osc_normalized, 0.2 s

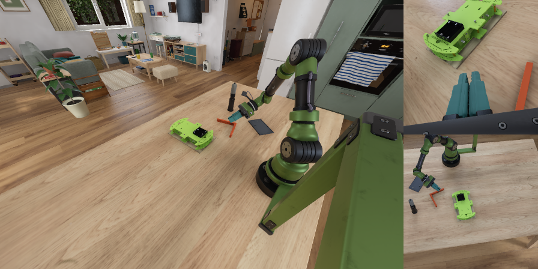R 346 -148 89, 49 68 -55, 76 -64 -12, 6. Camera 37 439 553, 50 -54 -67, -73 -68 0

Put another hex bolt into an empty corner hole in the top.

[0.085, 0.261, 0.040, 0.214, -0.218, 0.125, 1.00]
